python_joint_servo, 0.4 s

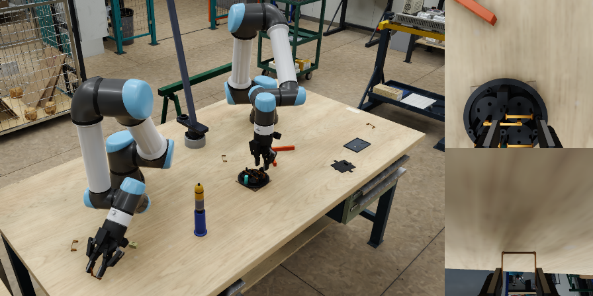R joints -51 35 145 228 107 -166, 417 -754 38, 23 -73 -65, 95 30 0, 34. L joints 35 17 110 128 90 123, 422 0 92, 0 0 -100, 100 -3 0, 40. Camera 1393 -1133 1067, -62 59 -52, 69 73 0
right.servo_j([-0.890, 0.614, 2.525, 3.973, 1.861, -2.889])
right.gripper.move(0.034)
left.servo_j([0.612, 0.297, 1.926, 2.230, 1.566, 2.154])
left.gripper.move(0.040)

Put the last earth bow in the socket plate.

right.servo_j([-0.881, 0.328, 2.547, 3.664, 1.846, -2.860])
right.gripper.move(0.031)
left.servo_j([0.530, 0.176, 2.019, 2.365, 1.292, 2.096])
left.gripper.move(0.049)
